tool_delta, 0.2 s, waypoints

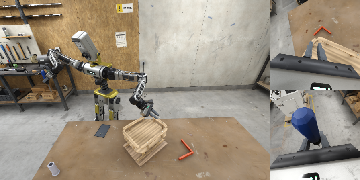R -864 507 1092, -80 60 -2, -2 0 100, 32. L 133 645 709, 73 68 -8, -45 40 -79, 17. Base. Camera 944, -2 51 86, 100 4 0

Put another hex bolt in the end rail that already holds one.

R500500499500500500490 L501509480502514526502 B500500500
